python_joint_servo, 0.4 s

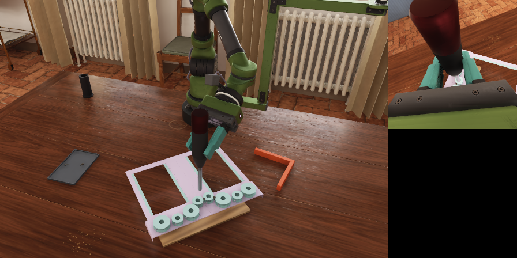R joints -6 14 32 113 -102 56 -84, 478 158 1004, 83 -22 -51, -25 -97 1, 38. Camera 1028 359 1478, -76 -30 -58, -35 93 -1
arm.servo_j([-0.112, 0.247, 0.555, 1.980, -1.786, 0.979, -1.462])
arm.gripper.move(0.038)

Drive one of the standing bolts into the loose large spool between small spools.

arm.servo_j([-0.129, 0.279, 0.553, 1.999, -1.855, 0.959, -1.390])
arm.gripper.move(0.028)
